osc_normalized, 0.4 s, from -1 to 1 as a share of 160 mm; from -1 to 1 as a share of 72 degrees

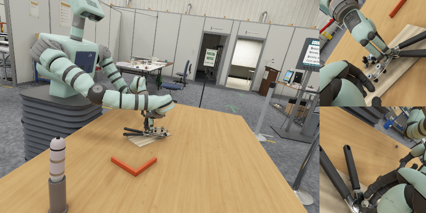R 554 -106 43, 0 0 -100, -65 76 0, 14, tips 13 26 104, 20 52 105, 6 52 105. L 507 -5 65, 0 1 -100, -87 49 1, 4, tips 14 -27 90, 15 -52 92, 5 -36 62. Base. Camera 739 -944 449, -16 94 -30, 97 21 14

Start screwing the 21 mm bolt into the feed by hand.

[-0.001, -0.003, 0.000, 0.003, 0.001, 0.000, 0.86, 0.000, 0.024, 0.000, 0.000, -0.023, 0.000, 0.000, -0.023, 0.000, 0.000, 0.000, 0.000, 0.000, 0.000, 0.000, 0.90, 0.000, 0.000, 0.000, 0.000, 0.000, 0.000, 0.000, 0.000, 0.000, 0.000, 0.000, 0.000]
